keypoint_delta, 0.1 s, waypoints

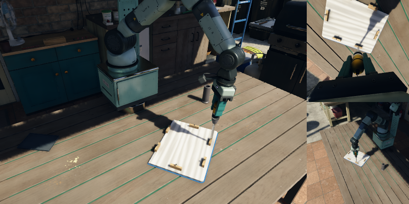R 261 509 717, -8 100 -1, -12 0 99, 32. Camera 697, 0 55 84, 100 -1 0

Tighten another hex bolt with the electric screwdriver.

R500503500496500531504500469
